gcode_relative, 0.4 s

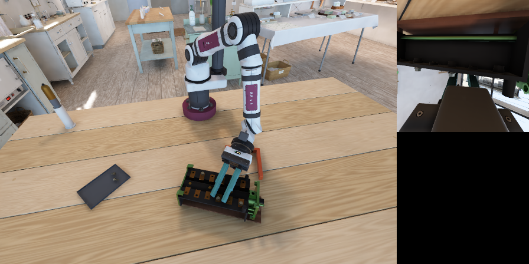R 521 -37 85, 72 -63 -29, 66 76 0, 22. Camera 762 -117 539, -74 10 -66, 17 98 -4

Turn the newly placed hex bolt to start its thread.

G91 G1 X0.0 Y0.1 Z8.3 A0.5 B0.5 C0.0 S25.7
